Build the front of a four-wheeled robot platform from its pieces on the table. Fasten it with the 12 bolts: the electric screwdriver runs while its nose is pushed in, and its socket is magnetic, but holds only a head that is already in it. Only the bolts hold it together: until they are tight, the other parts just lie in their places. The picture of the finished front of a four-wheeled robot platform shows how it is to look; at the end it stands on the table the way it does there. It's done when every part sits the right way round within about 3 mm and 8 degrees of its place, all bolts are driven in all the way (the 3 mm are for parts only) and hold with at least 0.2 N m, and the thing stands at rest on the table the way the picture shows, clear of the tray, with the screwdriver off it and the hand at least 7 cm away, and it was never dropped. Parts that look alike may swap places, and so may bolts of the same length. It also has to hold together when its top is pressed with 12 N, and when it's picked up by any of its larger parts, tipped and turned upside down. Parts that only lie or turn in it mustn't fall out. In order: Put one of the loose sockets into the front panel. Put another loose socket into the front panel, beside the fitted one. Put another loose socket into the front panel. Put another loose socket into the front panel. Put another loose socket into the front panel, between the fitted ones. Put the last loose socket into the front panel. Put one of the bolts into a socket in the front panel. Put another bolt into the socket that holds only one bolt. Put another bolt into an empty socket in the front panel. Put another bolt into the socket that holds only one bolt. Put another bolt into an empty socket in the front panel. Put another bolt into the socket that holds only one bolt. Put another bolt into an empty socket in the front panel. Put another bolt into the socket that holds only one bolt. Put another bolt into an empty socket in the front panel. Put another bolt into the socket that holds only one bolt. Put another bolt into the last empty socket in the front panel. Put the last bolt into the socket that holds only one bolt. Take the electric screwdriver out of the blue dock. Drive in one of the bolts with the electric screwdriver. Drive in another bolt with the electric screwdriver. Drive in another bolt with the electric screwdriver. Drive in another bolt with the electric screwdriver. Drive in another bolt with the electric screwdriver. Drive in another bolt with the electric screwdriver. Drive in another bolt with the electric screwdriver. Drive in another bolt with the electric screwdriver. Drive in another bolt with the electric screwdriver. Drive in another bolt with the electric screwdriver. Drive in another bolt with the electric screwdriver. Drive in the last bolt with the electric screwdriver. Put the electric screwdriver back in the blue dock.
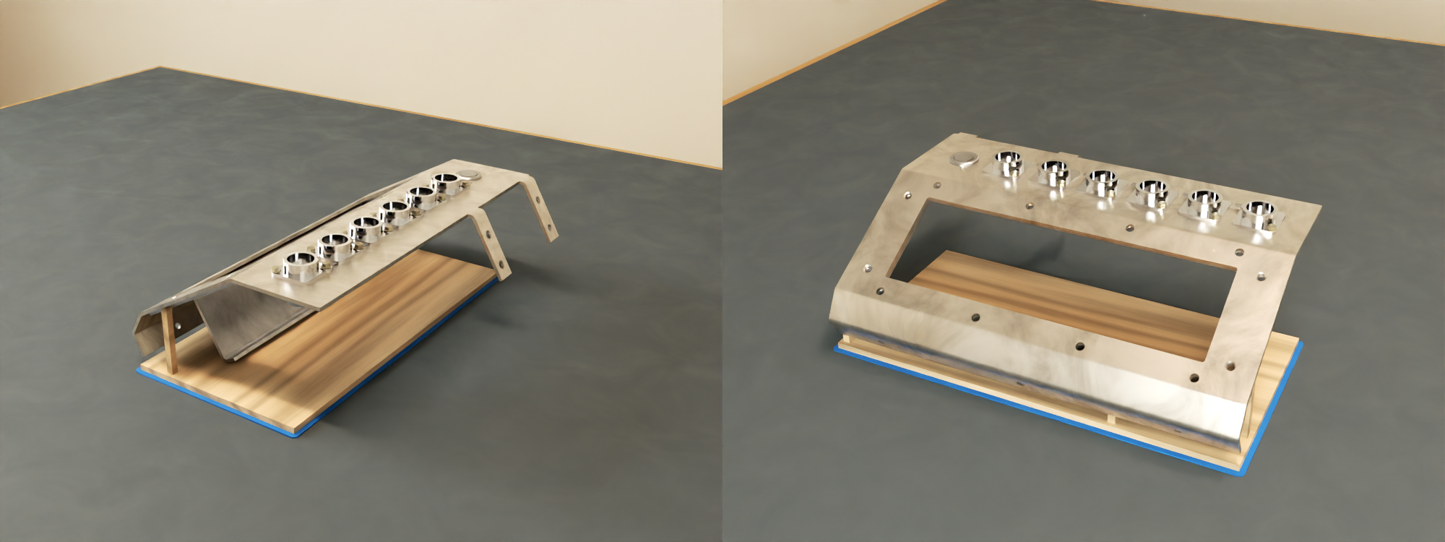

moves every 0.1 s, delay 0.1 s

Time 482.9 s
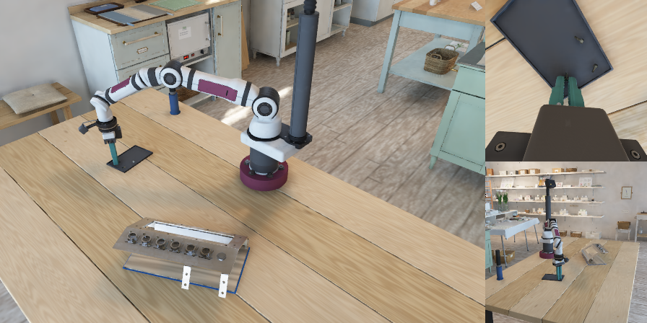C537 R378712536500600499529499404006

R504479493499499501500
R511472480497498502500
R518472467494497503500
R523474457490494505500
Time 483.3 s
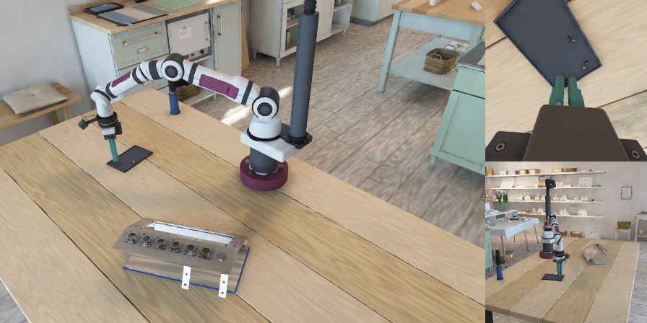C537 R381704531497600496530497405006

R524477454486491506500
R525481451484490508500
R526485449483489508500
R526485450482489509500
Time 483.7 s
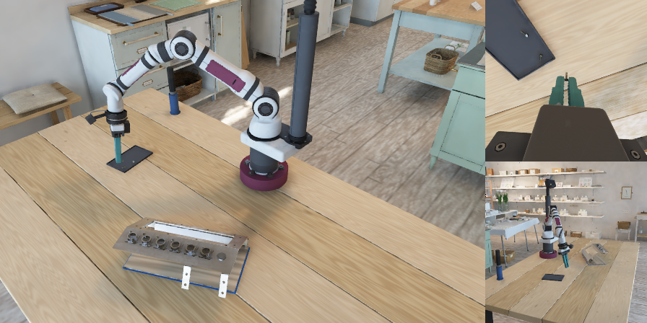C537 R391695512487597478542485411006

R527484452482489509500
R527486455483489509500
R527489456483489508500
R527490457483490508500
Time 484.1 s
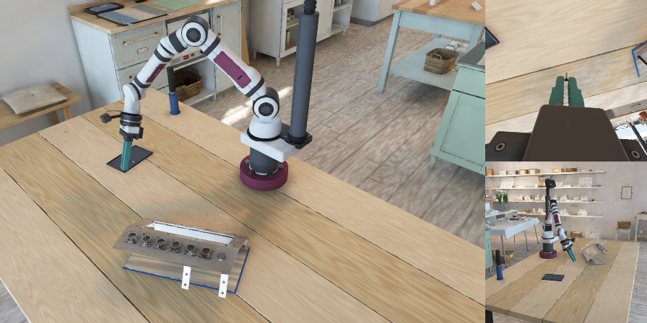C537 R402689493480586454558472423006

R527491457484490508500
R528492457484490509500
R529492457484490509500
R530492458483490509500
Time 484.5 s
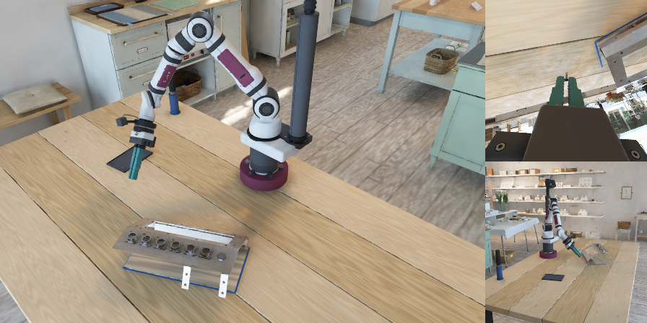C537 R413685475478572434571465439006

R532493457483489509500
R534494455482489509500
R534493454482489510500
R534491455482488510500
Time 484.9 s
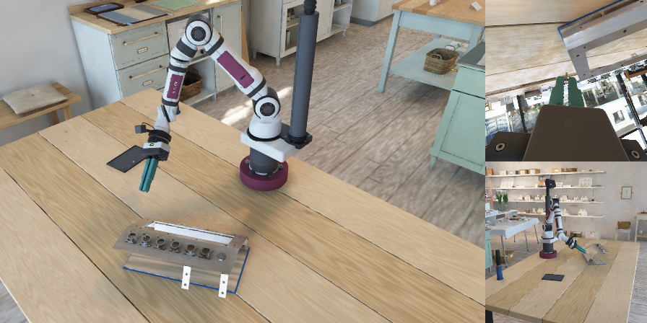C537 R427683457480552417583464458006

R533491458482488510500
R533491458482489510500
R533491456482489510500
R533490455482489510500
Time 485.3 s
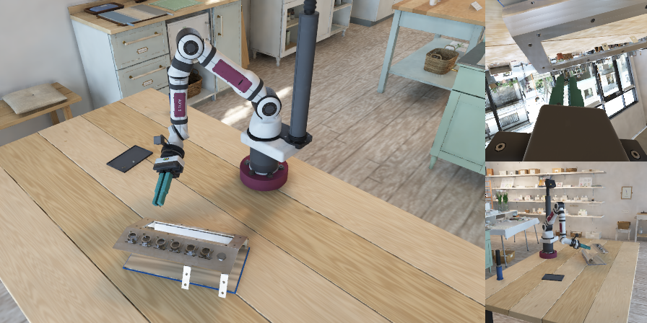C537 R441679440488529405593469479006

R532490456482489510500
R531492458484490508500
R530495462488492506500
R526501468492495505500
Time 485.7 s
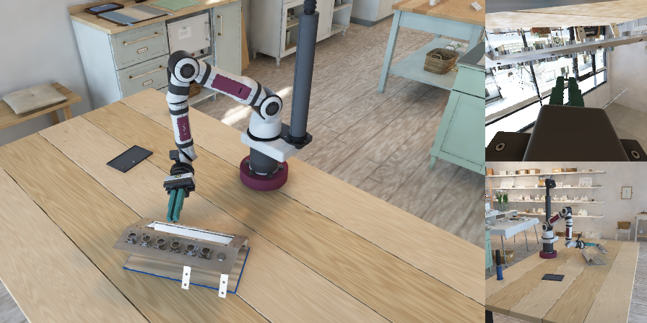C537 R454676422500506400598479499006

R520507474495498503500
R512512483
R506514492
R502510497
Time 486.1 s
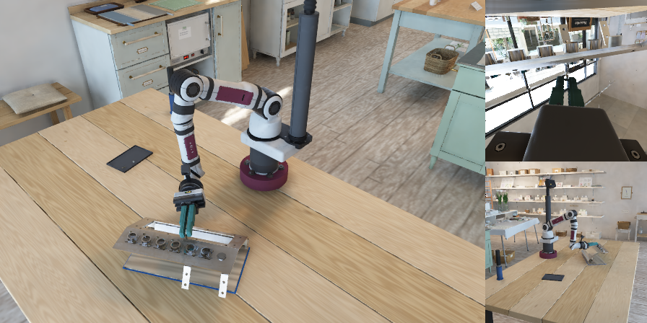C537 R461679413503500400598482503006

R500504499
hold
hold
hold
hold
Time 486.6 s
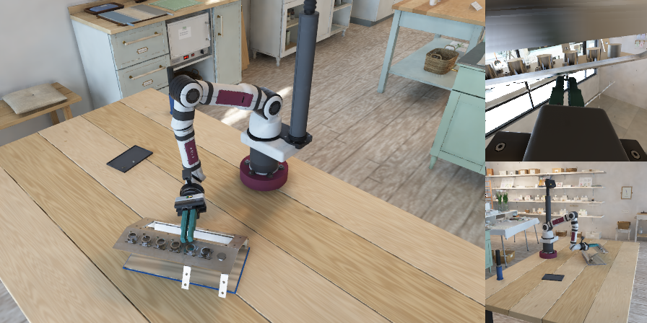C537 R461681412503501400598482503006

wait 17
R500501500
R500502500
hold
R500501500
R500501500
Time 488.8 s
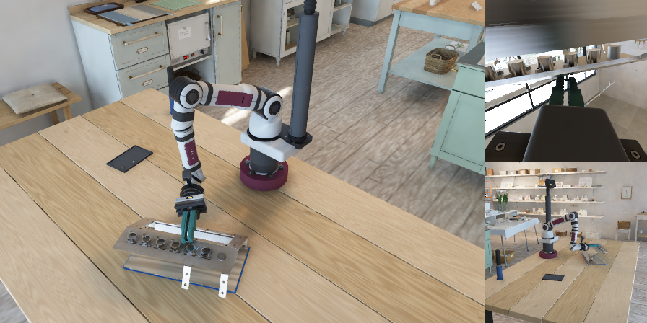C537 R461681412503501400598482503006

R500502500
R500502500
hold
R500501500
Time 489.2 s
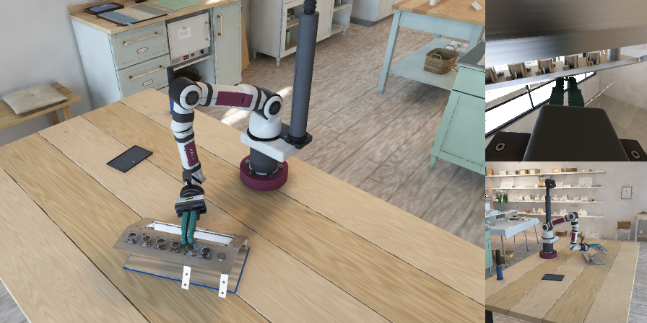C537 R461682412503501400598482503006

hold
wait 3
R500500500500499500514
R500500500500499500504
R500500500500500500500
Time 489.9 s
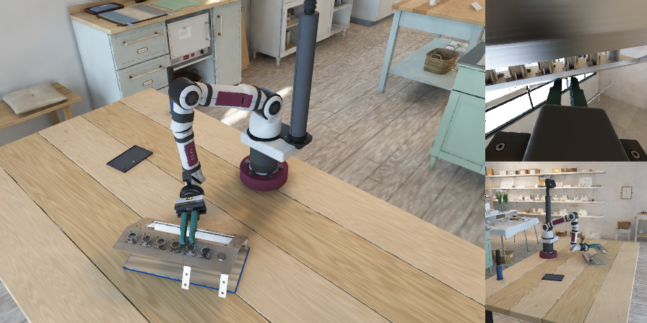C537 R462682412505500400598482504019

hold
hold
hold
hold
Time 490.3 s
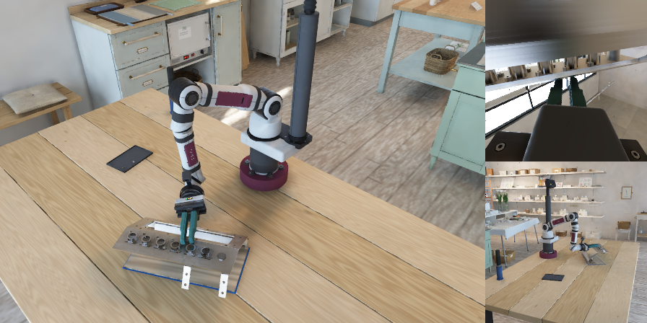C537 R461682412504500400598482504010

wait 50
R500499500
R499493505
R497485511500499501500
R489485523502497504500
R481490534504493507500
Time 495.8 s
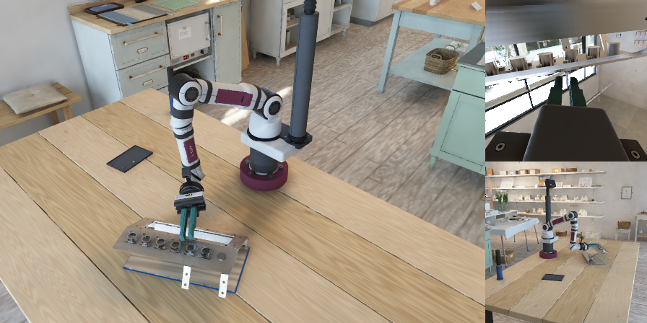C537 R460678415505501400598483504010

R475498542507488511500
R472506545510484516500
R470509547512481519500
R470508547513480520500
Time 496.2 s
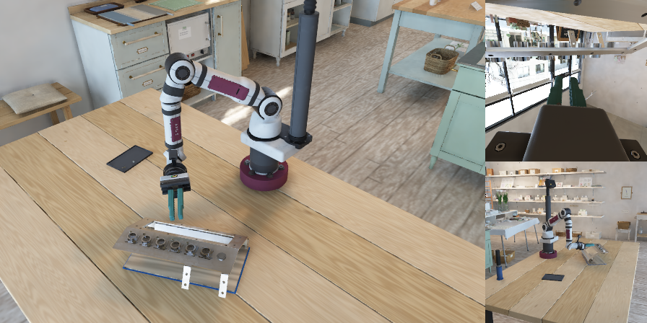C537 R450678433521514403598500521010

R470507548514481521500
R470508548514481521500
R469509549514480520500
R468509549514480520500
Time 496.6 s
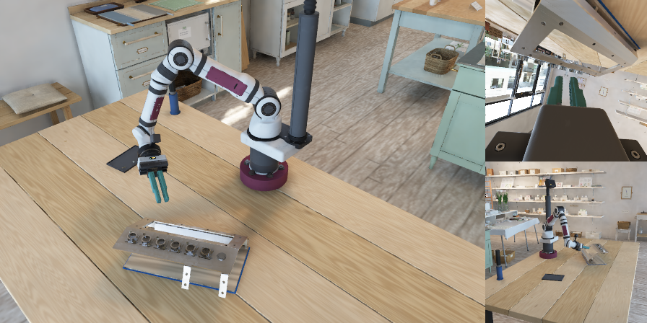C537 R438681452538539416585520549010

R467510549514480521500
R466511550514480521500
R466510550514481520500
R466510550514481521500
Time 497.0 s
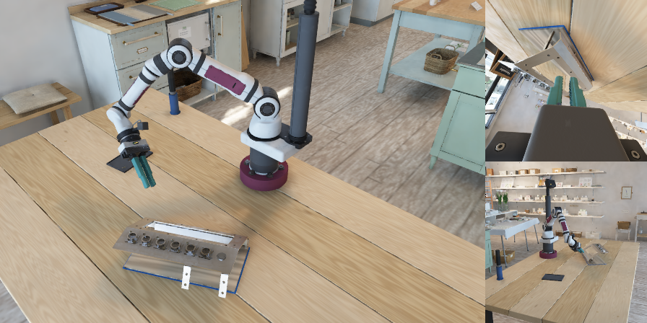C537 R424685473544565438560530574010

R467511550513480521500
R468512551513480520500
R468514551514480520500
R468515549515480521500
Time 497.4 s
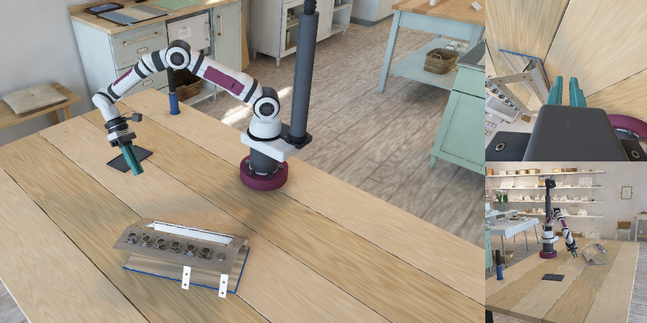C537 R411689494536585463529528592010

R469516549514480521500
R469516551514480521500
R470519550513481520500
R472521547512483518500
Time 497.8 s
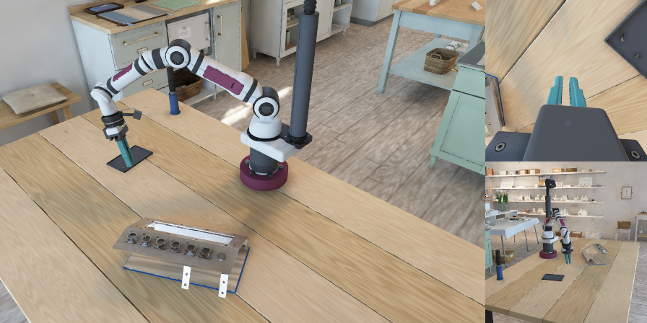C537 R398696514516598487495514599010

R476523538509488513500
R481524527506493508500
R487523515504496505500
R493520506
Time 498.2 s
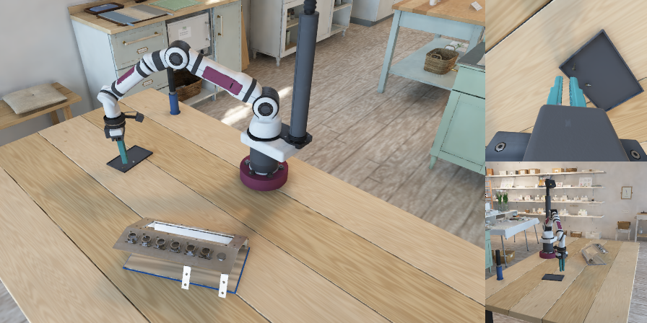C537 R389705528502600498480502598010

R498513501
hold
hold
hold
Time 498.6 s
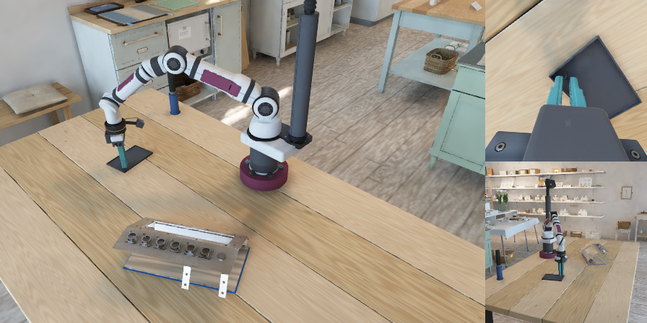C537 R388710529500600500479500598010

hold
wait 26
R500502500500499500500
R500504500500498500500
R500504500
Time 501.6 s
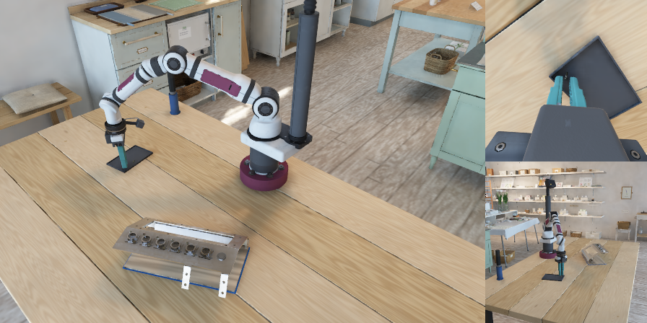C537 R388710529500600500478500597010

R500503500
R499501501
hold
R499500502
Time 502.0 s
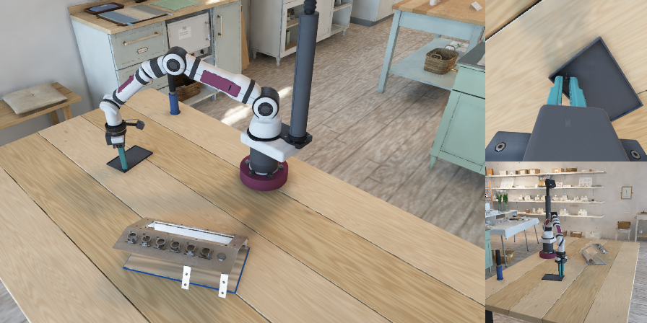C537 R388711529500600500477500597010

hold
R500501500
R500502500
R500503500
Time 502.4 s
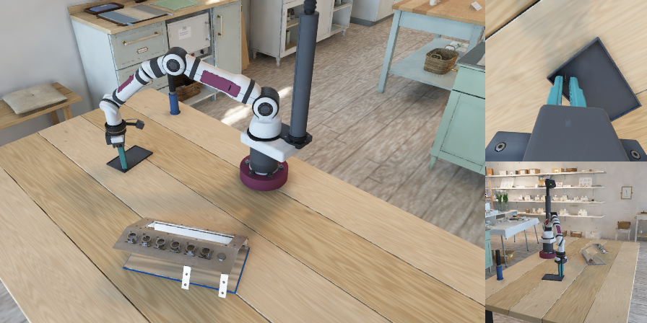C537 R388712529500600500477500597010

hold
R501502500
hold
R501503500
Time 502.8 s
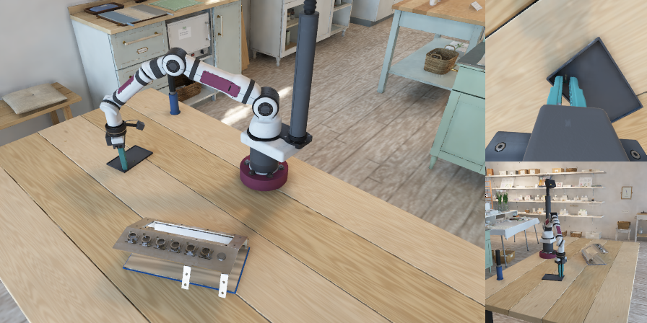C537 R388712529500600500477500597010

R501504499500500500496
R500500500
hold
hold
hold
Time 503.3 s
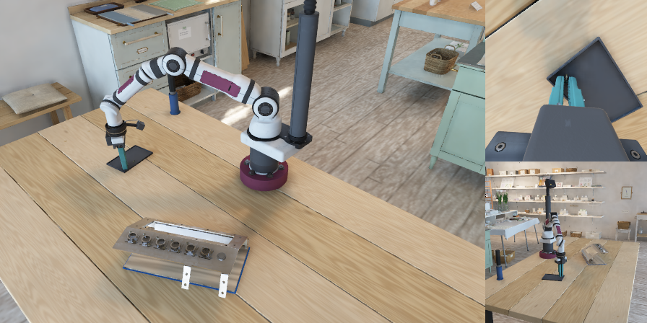C537 R388712529500600500477500597006

hold
hold
R500500500500500500497
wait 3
R500500500500500500505
hold
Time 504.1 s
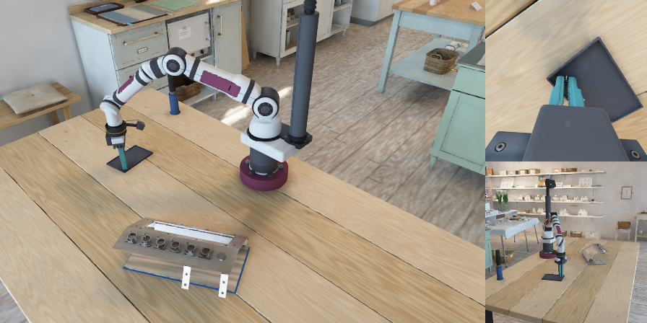C537 R388712529500600500477500597006

hold
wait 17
R500499500
R500497500
R499495501
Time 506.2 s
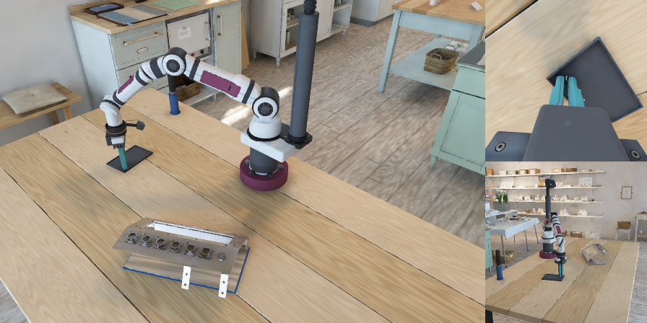C537 R388712529500600500477500597006

R499495502
R498496504
R498498505
R498501505
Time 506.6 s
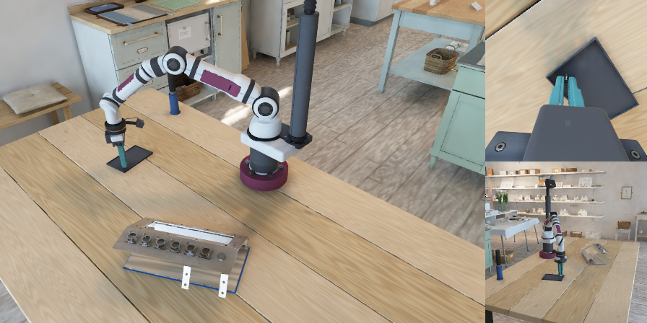C537 R387710531500600500477500597006

R498503504
R499505501
R500505500
R500504500
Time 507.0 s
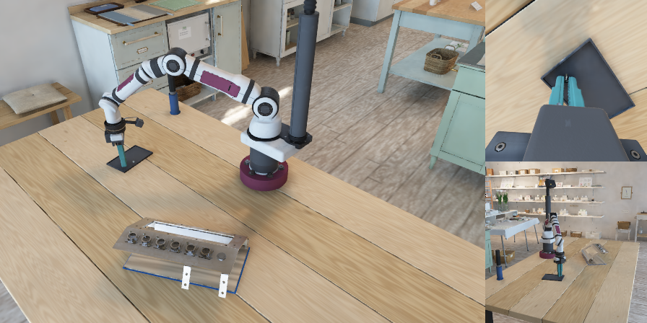C537 R387711532500600500477500597006

R499503501
R499503501
R500503500
R500500500
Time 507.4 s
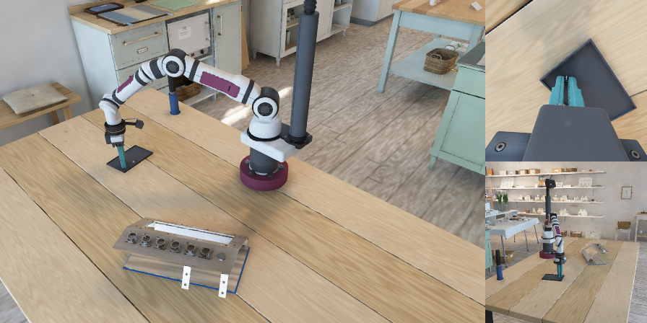C537 R386712532500600500477500597006

hold
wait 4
R500500500500500500514
R500500500500500500507
hold
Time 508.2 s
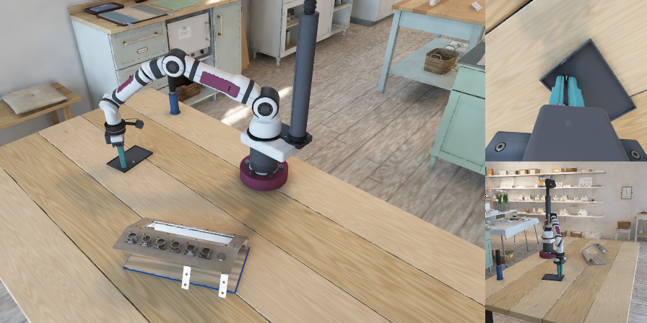C537 R386712532500600500477500597019

hold
hold
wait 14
R500500500500499500500
R501499500500498500500
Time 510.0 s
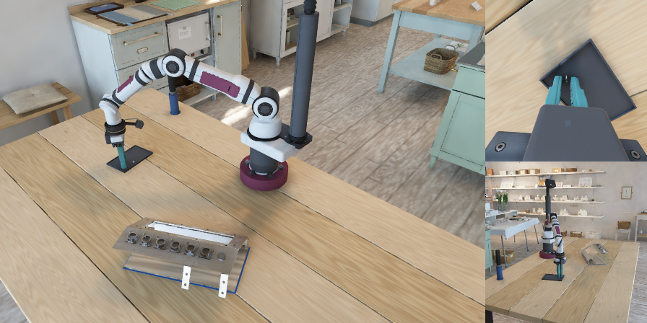C537 R386712532500600500476500597013

R502498500500497500500
R502499501
R502500501
R502500501
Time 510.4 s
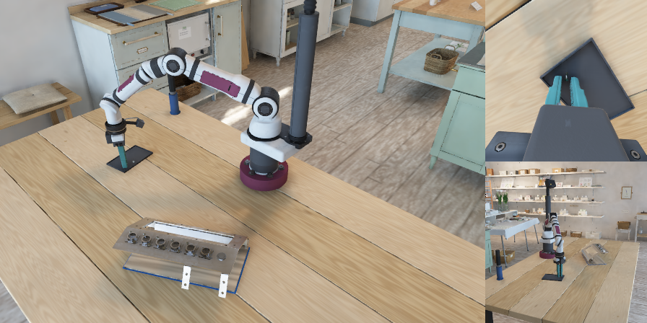C537 R387712532500600500474500597013

R502500501
R501501500
R500502500
R500503500
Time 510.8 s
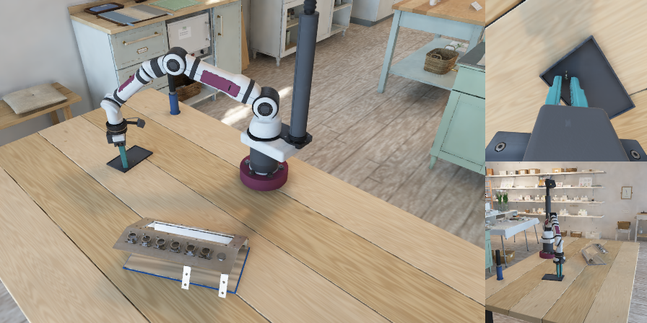C537 R388712532500600500474500597013

R500503501
R500500500
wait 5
R500500500500500500493
hold
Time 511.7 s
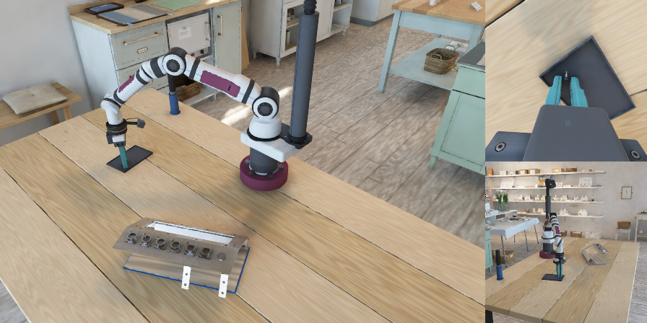C537 R388712532500600500474500597012

hold
hold
hold
R500500500500500500497
hold
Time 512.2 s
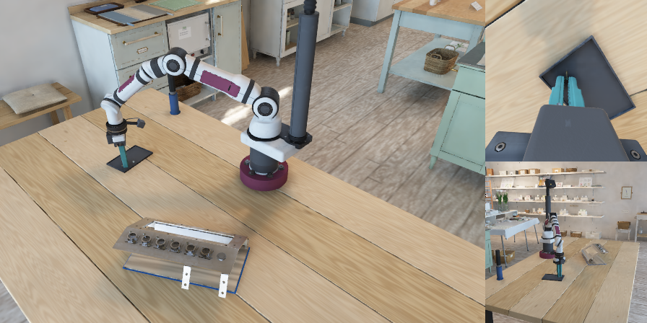C537 R388712532500600500474500597006

hold
R500500500500500500505
hold
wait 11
R501496499
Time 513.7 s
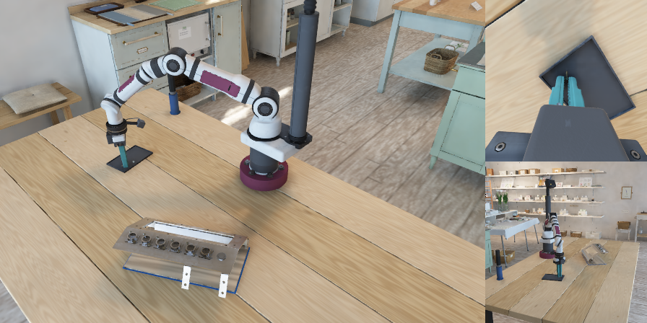C537 R388712532500600500474500597006

R502486496
R505475489499501499500
R514469476498504497500
R521469465497507494500
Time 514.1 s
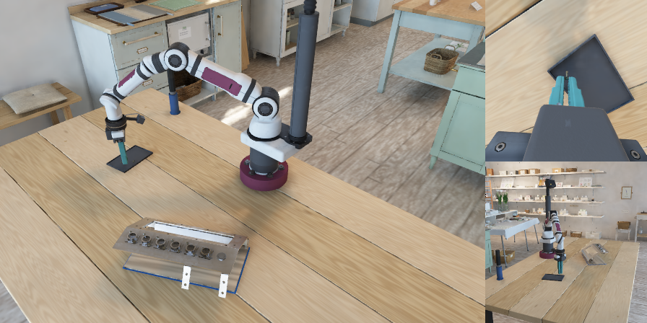C537 R390703527501600499476501597006

R527474458495510490500
R530479455493513488500
R530482454492515487500
R530483454491516486500
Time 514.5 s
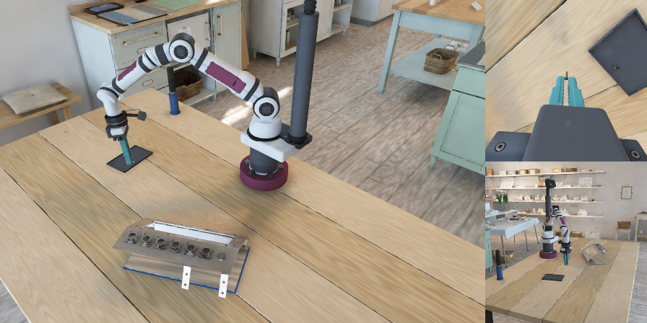C537 R402694510514599490494511599006

R531484453491516486500
R532485452491516487500
R533485451492516487500
R535485451492515486500
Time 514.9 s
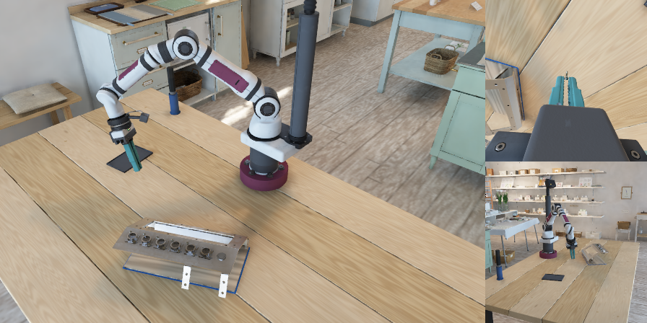C537 R415687490527593475519520596006

R535487451491515486500
R534489451491516486500
R532490451491516487500
R532492451491516487500
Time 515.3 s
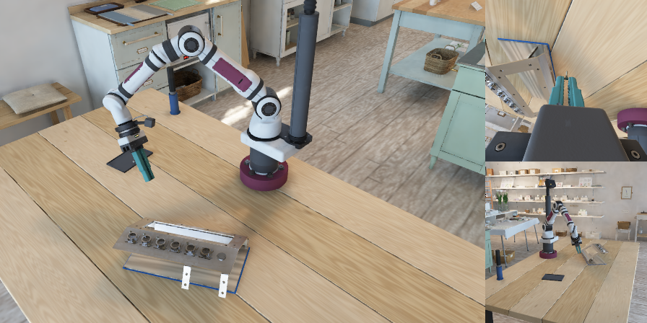C537 R429682470536583458544524587006

R534493452492516487500
R536494452492516487500
R534494452491516487500
R531493452491516487500
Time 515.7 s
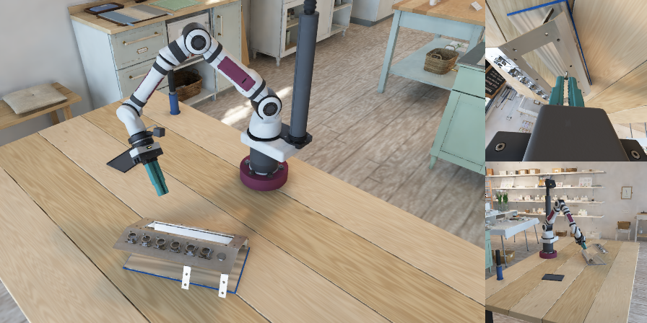C537 R443680450539571442566523572006

R530492453492516487500
R531492454492516487500
R532492453491516487500
R532493452491515487500
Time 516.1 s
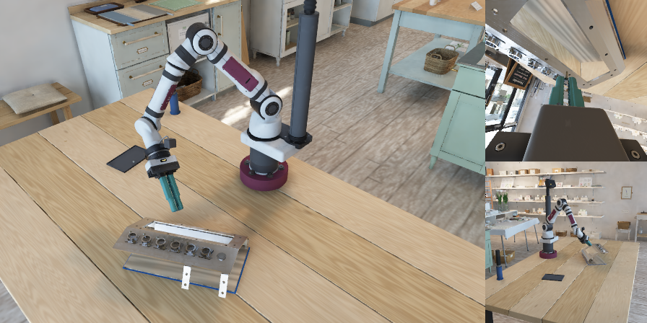C537 R456677431535558426584516553006

R532494451492515487500
R532496452493515488500
R531497455493513490500
R527500461495509493500
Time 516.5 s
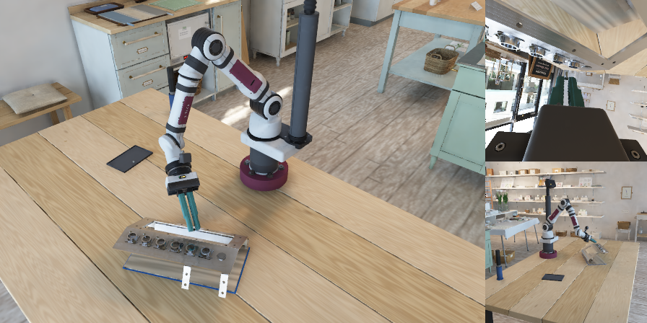C537 R470675411528545415594505534006

R522504468497506496500
R516509477498503498500
R508512487
R502511495
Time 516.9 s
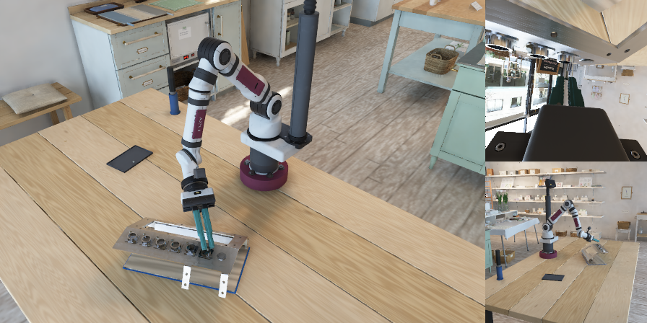C537 R477678401525541412596503529006

R500507499
hold
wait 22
R500500499
R500502499
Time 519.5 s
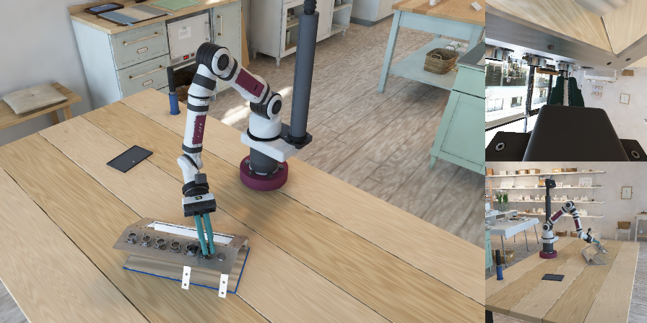C537 R477680401525541412596503529006

R500503499
R500503499
R500502499
R500503500
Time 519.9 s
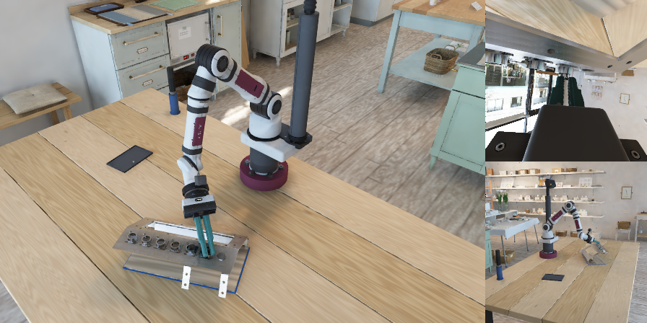C537 R476681400525541412596503529006

R500503500
R500503500
R500502500
hold
